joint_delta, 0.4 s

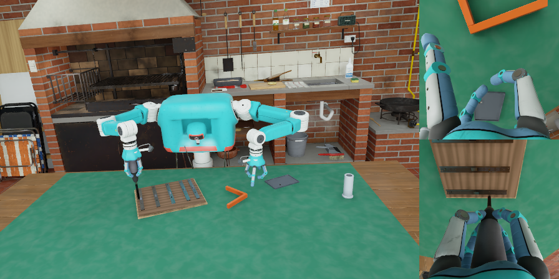R joints 84 47 -61 79 89 -100 70, 547 -219 937, -1 -1 -100, 93 -37 0, 22, tips 0 -17 123, 16 0 123, 0 19 122, -18 0 123. L joints 50 76 -50 121 -98 86 -46, 390 330 826, 1 -3 -100, -19 -98 2, 12, tips 0 13 111, 94 0 111, 0 -13 111, -96 0 108. Torso joints 363. Base. Camera 1813 334 1543, -93 -14 -33, -13 99 -7

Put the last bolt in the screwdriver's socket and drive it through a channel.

R500500501500500500499486t501522486i470497480m505471481r528498482 L386665535521545404545501t500500500i503500497m500500500r500500500 B500500500
